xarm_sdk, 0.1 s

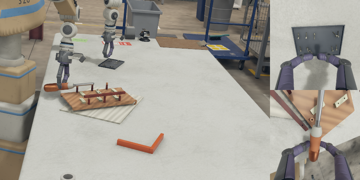R 323 -145 53, 1 -26 -97, 5 -96 26, 23, tips 0 -20 145, 0 19 145. L 353 410 30, 0 0 -100, -8 -100 0, 9, tips 0 13 130, 0 -12 130. Base. Camera 999 -1784 739, -20 91 -36, 96 25 9
right.set_servo_cartesian([323.1, -145.0, 53.3, 164.9, 0.0, 2.8])
right.set_gripper_position(156)
right.move_thumb(0.0, -20.2, 144.7)
right.move_index(0.0, 19.5, 145.0)
left.set_servo_cartesian([353.3, 410.2, 30.0, -179.7, 0.0, -4.3])
left.set_gripper_position(58)
left.move_thumb(0.0, 12.9, 129.9)
left.move_index(0.0, -12.3, 130.3)
base.move(0.0, 0.0, 0.0)

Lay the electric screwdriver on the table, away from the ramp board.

right.set_servo_cartesian([324.3, -146.1, 75.1, 164.8, 0.1, 2.8])
right.set_gripper_position(55)
right.move_thumb(0.0, 1.0, 136.1)
right.move_index(0.0, -12.5, 129.0)
left.set_servo_cartesian([353.4, 410.1, 30.0, -179.8, 0.0, -4.3])
left.set_gripper_position(60)
left.move_thumb(0.0, 12.9, 129.7)
left.move_index(0.0, -12.6, 130.4)
base.move(-0.1, 0.2, 0.0)
